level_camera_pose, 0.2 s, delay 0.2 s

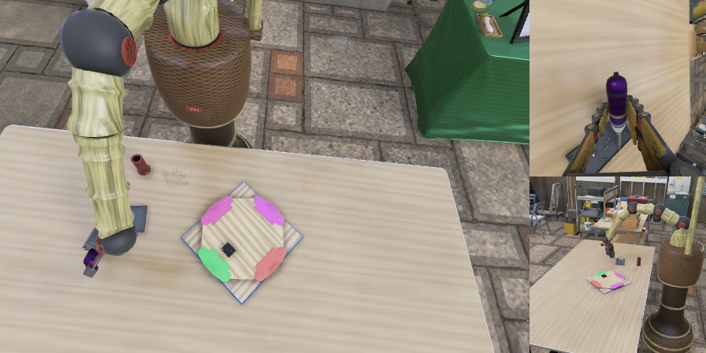R -450 902 190, -55 83 11, -79 -56 23, 34. Base. Camera 959, 7 89 45, 100 -8 0
R387725298445583511421444523034 B500500500

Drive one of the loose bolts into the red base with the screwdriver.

R388726299445583511421444523020
